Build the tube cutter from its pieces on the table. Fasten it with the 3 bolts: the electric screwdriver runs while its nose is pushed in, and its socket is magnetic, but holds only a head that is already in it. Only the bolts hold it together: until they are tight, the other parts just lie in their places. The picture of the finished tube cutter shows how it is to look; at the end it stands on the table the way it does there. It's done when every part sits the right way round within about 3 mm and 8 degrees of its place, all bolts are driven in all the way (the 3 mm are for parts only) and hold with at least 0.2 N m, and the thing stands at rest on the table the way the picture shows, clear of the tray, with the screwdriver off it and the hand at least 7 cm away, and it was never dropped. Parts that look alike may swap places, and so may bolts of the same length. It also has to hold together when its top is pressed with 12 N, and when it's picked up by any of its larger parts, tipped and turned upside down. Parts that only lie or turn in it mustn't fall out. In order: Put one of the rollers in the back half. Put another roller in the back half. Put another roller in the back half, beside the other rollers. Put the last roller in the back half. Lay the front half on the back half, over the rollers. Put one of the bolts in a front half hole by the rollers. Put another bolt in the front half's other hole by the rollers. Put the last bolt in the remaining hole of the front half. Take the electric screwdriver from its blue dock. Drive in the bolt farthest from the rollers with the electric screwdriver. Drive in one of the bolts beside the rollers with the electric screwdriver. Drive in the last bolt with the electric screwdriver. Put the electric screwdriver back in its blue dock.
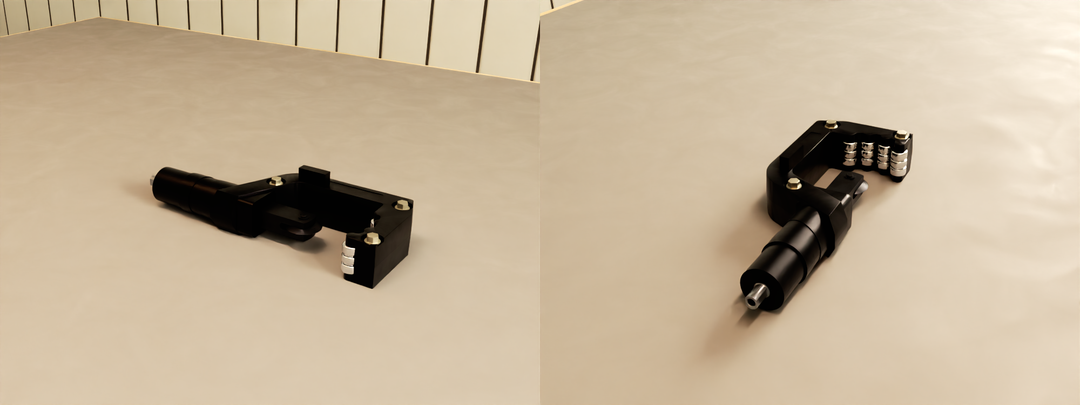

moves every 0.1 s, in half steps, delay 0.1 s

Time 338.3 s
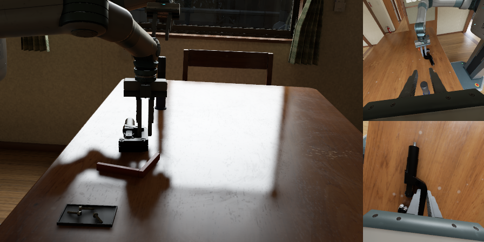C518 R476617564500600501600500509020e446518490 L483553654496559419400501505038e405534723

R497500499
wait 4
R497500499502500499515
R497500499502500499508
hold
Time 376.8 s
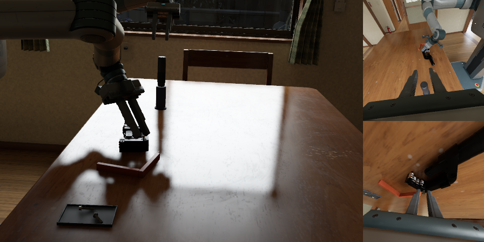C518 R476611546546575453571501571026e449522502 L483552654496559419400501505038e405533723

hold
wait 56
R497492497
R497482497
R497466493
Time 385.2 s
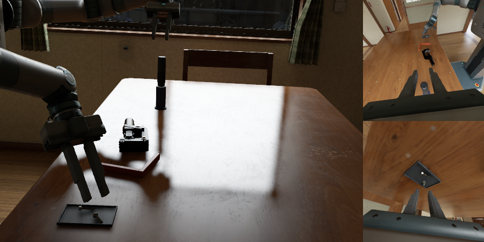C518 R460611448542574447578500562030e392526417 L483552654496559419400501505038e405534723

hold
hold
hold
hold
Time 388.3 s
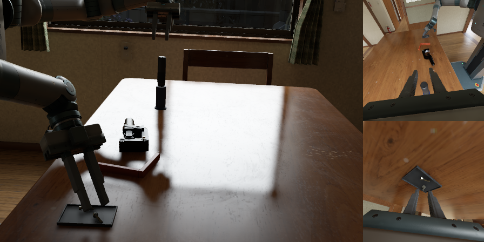C518 R460614448542574447578500562030e392529417 L483552654496559419400501505038e405533723

R497508499
R497510499
R497510499
R497512499
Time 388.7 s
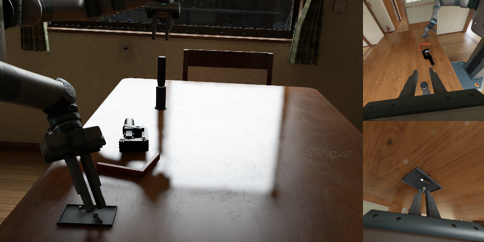C518 R460616448542574447578500562015e393530417 L483552654496559419400501505038e405533723

R497512497
R497512497
R499512498
R500512500
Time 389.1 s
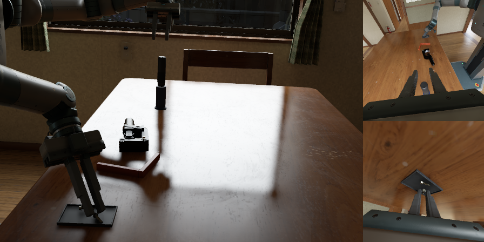C518 R460618448542574447578500562015e393531417 L483552654496559419400501505038e405533723

R500510500
R498498501
hold
hold
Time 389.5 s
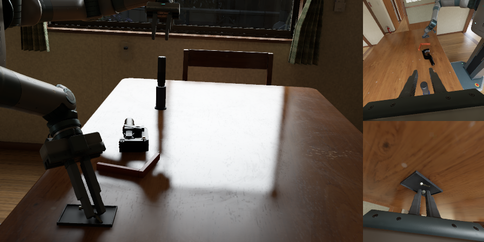C518 R460619448542574447578500562015e393532417 L483552654496559419400501505038e405533723

hold
hold
R499498498
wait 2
R498500501500500500485
hold
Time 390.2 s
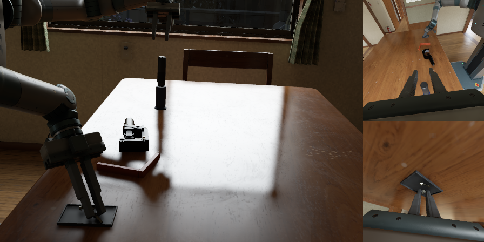C518 R460619448542574447578500562015e393532417 L483552654496559419400501505038e405533723

hold
R497500499
hold
R497494499
R499484498
R500468500
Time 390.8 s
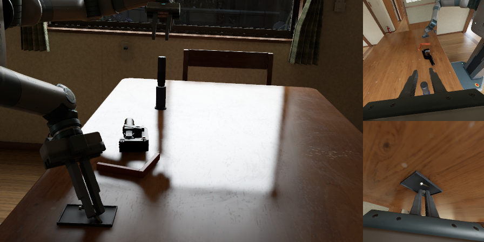C518 R460619448541574447578500562011e393532417 L483552654496559419400501505038e405533723

R498454501
R498456501
hold
hold
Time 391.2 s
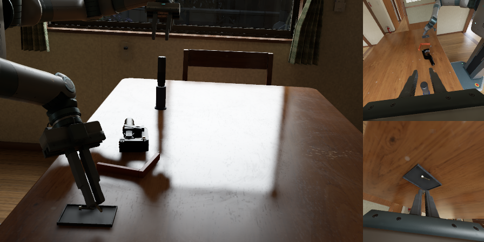C518 R460612448542574447578500562011e391529416 L483552654496559419400501505038e405533723

R497498499
hold
hold
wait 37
R499490498
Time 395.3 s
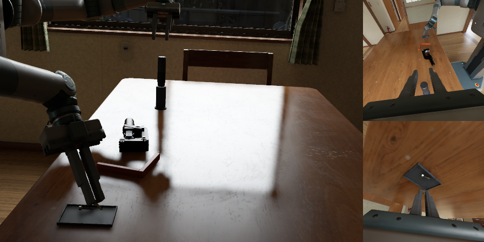C518 R460612448542574447578500562011e391529416 L483552654496559419400501505038e405533723

R499478498
R499458503502500499500
R499444512505500502500
R498444534510498509500
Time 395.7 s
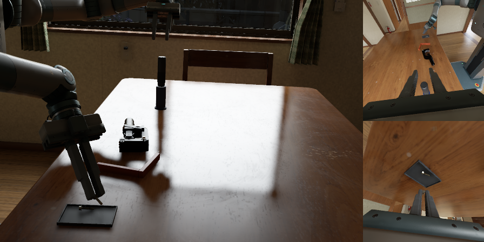C518 R460607448542574448578500562011e390528416 L483552653496559419400501505038e405533723

R498452560517498514500e524462515
R500464592524496520500
R499474615530496524500
R499480625535496528500
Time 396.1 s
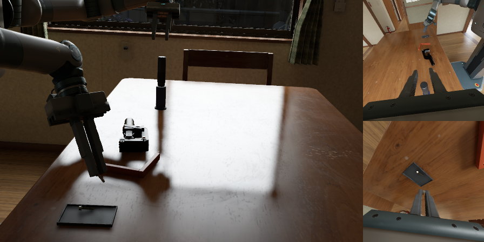C518 R460599460535583457577500564011e393522417 L483552654496559419400500505038e405533723

R500484627537496529500
R501486629537496529500e561478543
R501488629537496529500
R500490632537496529500
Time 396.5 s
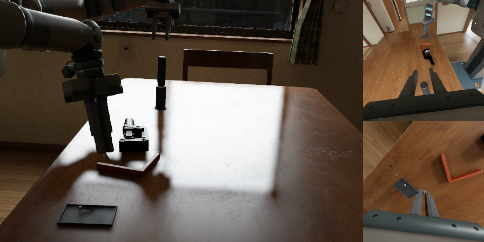C518 R460597482520595477576500565011e403517424 L483552654496559419400501505038e405533723

R500494632537494529500
R501502631537494529500e560510552
R503510630535496530500
R502512628535496530500
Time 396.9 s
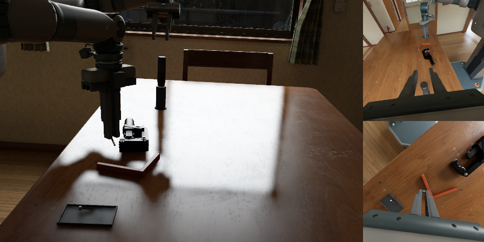C518 R460596506502600499574500568011e414517433 L483552654496559419400501505038e405533723

R499512630535496530500
R499512625535496528500e557542558
R501514620535496528500 Le505498498
R502524602528496525500e544550555
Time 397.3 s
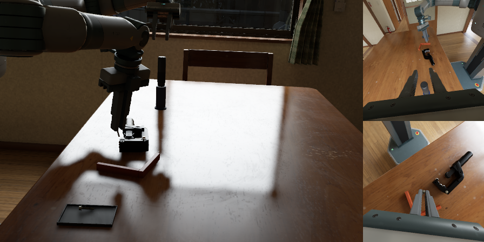C518 R460598529482597519572500569011e425522444 L483552654496559419400501505038e405532723

R500536579523498518500
R500534550514498511500
R498530525
R497518508503500501500
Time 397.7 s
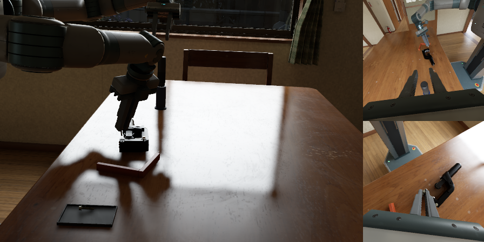C518 R461604542471591530571499571011e432531452 L483552654496559419400500505038e405533723

hold
hold
hold
hold
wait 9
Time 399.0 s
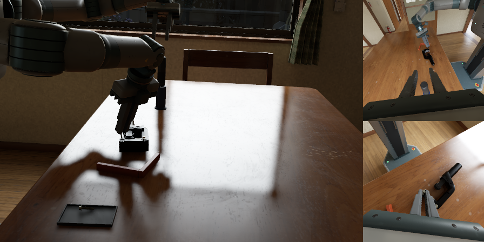C518 R461606543471591531571499570011e432533453 L483552654496559419400501505038e405533723

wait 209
R499500498
R499506498
R502510499
R502510499
R501508497
R497506499
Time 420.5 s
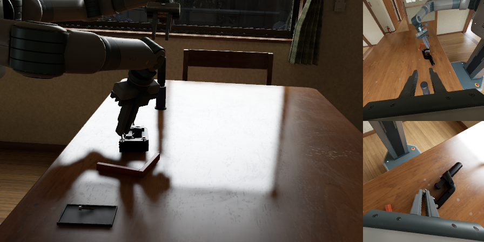C518 R461608543471591531571499570011e432534453 L483552654496559419400501505038e405533723

R497502499502500499500
R496502500503500503500
R497502499507500506500
R499504498511500510500
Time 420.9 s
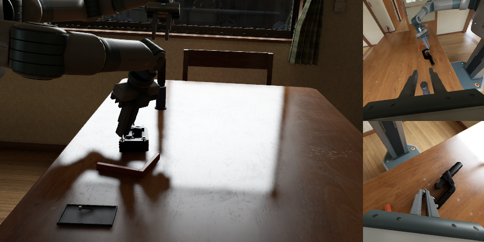C518 R461608543471590531571498570011e432534453 L483552654496559419400501505038e405533723

R501502497515500513500
R503500497518500516500e499528503
R503502497519500518500
R503502497518500516500
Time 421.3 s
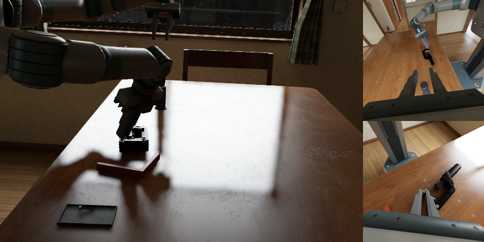C518 R461609543464585538571499570011e432539453 L483552654496559419400501505038e405533723

R503504497517500514500
R501502497513500510500
R499504498507500506500
R499504498503500503500
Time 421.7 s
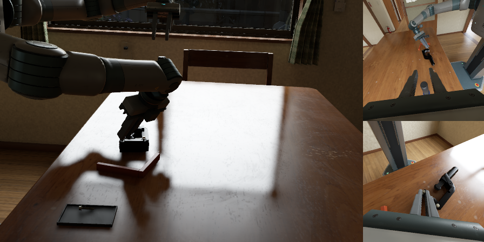C518 R462610542455577546571499571011e431544453 L483552654496559419400501505038e405532723

R499504498
hold
hold
hold
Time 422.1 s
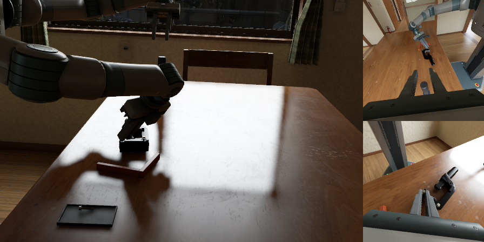C518 R462611542454575547571499571011e431545453 L483552654496559419400501505038e405532723

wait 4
R497498499499502498514
R497498499500502500506
R497498499500500500500
hold
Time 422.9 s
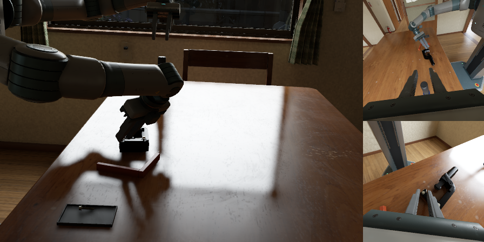C518 R462611542455576547571499570017e431545453 L483552654496559419400501505038e405532723

hold
hold
hold
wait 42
R499490498
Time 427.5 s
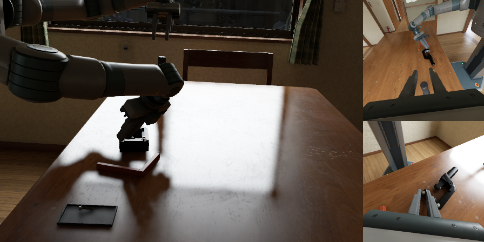C518 R462611542455576547571499570017e431545453 L483552654496559419400501505038e405532723

R498478496
R498462495500502500500
R496452491500506500513e493472485
R493452479499516498500
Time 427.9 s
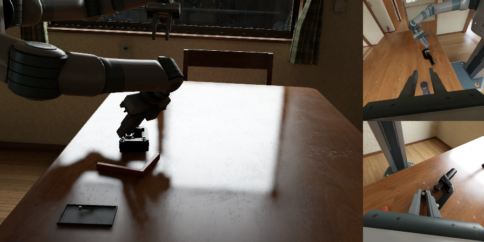C518 R462606542455575547571499570017e431544453 L483552654496559419400501505038e405532723

R493460464499524498500
R491472449499534498500
R492482442499540498500
R489490437497544499500
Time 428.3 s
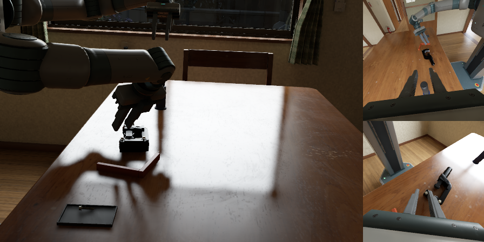C518 R461600536464576553582498558030e425539444 L483552654496559419400501505038e405532723

R489494435497544499500e425486424
R489492435498546501500
R489490437498546501500
R489488437498546501500
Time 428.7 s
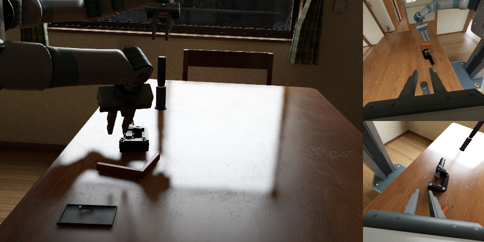C518 R460599524480578560595499533030e411536430 L483552654496559419400500505038e405533723

R489492437497544499500
R488492438497544499500e419484451
R488490438497544499500 Le504496498
R489488437498544501500e420484459
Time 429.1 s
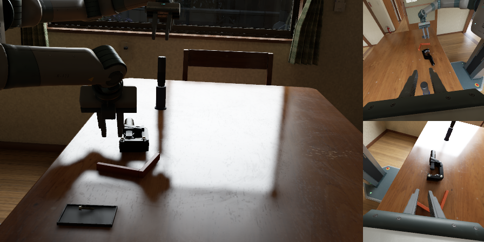C518 R458597513498579562600499505030e396534419 L483552654496559419400501505038e405533723

R489490437498546501500 Le505506496
R492490438498546501500
R488498438496546502500
R489500435496544502500
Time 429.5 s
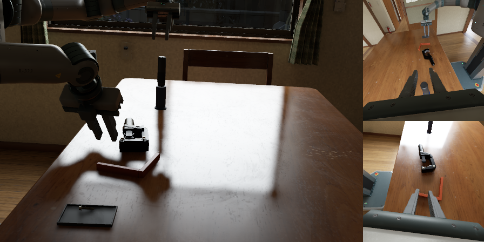C518 R457596502515579559597499477030e381531412 L483552653496559419400501505038e405532723

R489500435496544502500
R490504432496544502500
R490506434498546501500
R489506435498546501500
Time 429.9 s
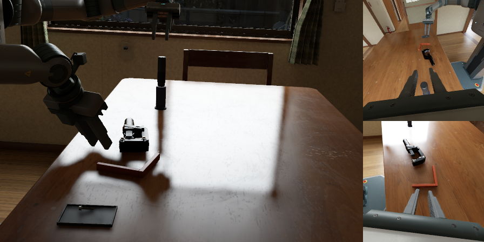C518 R455597490529581551587499451030e368531407 L483552653496559419400500505038e405532723

R489506437498546501500
R489506437496544502500
R490508439497544503500
R490506439497546503500
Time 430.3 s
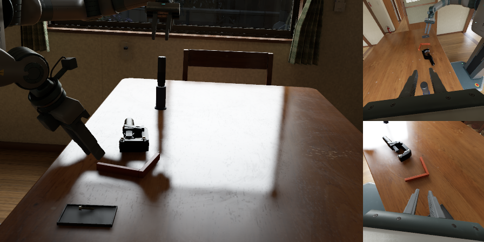C518 R454598479542582540570499429030e356531405 L483552653496559419400501505038e405532723

R492508438499546503500
R492506438499546503500
R490506439499544503500
R490508439499544503500
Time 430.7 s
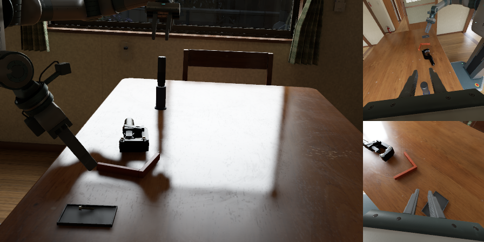C518 R452600468549583526547500412030e349531405 L483552653496559419400501505038e405532723

R490512439499542503500
R492524447499536503500
R492538458498528501500
R496554476498516501500
